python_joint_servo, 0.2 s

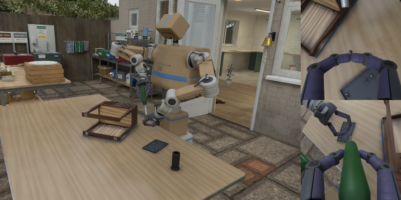R joints 99 15 -108 135 -41 -38 -105, 294 30 252, 30 63 -71, 55 -72 -41, 23, tips 0 -19 145, 0 21 146. L joints 61 52 -87 97 -44 14 109, 355 175 104, 0 -68 -73, -94 25 -23, 0, tips 0 7 130, 0 -7 130. Torso joints 553. Base. Camera 1124 1257 654, -56 -78 -28, -82 57 4
right.servo_j([1.726, 0.271, -1.882, 2.351, -0.708, -0.670, -1.824])
right.gripper.move(0.023)
right.move_thumb(0.000, -0.019, 0.145)
right.move_index(0.000, 0.021, 0.146)
left.servo_j([1.058, 0.906, -1.515, 1.690, -0.762, 0.237, 1.898])
left.gripper.move(0.000)
left.move_thumb(0.000, 0.007, 0.130)
left.move_index(0.000, -0.007, 0.130)
torso.move(0.553)
base.move(0.000, 0.000, 0.000)

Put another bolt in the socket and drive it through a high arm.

right.servo_j([1.603, 0.294, -1.888, 2.276, -0.591, -0.683, -2.106])
right.gripper.move(0.008)
right.move_thumb(0.000, 0.008, 0.132)
right.move_index(0.000, -0.020, 0.124)
left.servo_j([1.033, 0.916, -1.487, 1.713, -0.748, 0.244, 1.984])
left.move_thumb(0.000, -0.004, 0.123)
left.move_index(0.000, 0.009, 0.119)
